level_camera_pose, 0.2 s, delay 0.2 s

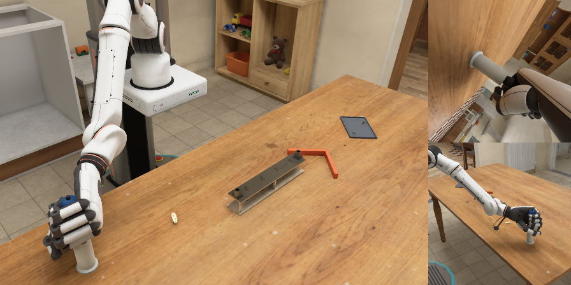R -348 598 524, -71 18 -68, 70 18 -69, 0, tips 49 92 145, 29 59 90, 8 55 92, -14 51 85, -32 48 81. Base. Camera 717, 1 55 84, 100 -1 0
R413650381429518432570518431000t500500500i500500500m500500500r500500500l500500500 B500500500

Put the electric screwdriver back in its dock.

R413649381429519433570518431000t500501500i500500495m499512497r499511496l501507491
